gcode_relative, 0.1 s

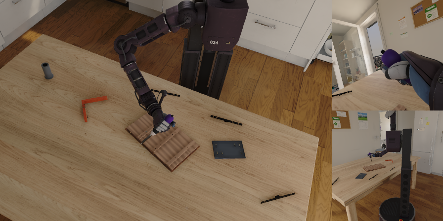R 473 -202 186, 48 81 -35, 83 -28 49, 0, tips 31 55 85, 16 28 62, 4 27 61, -7 24 57, -19 27 49. Base. Camera 1175 -294 1208, -62 4 -79, 0 100 6

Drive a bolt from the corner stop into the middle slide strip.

G91 G1 X4.5 Y-2.5 Z8.5 A5.6 B0.3 C-4.3 S0.0
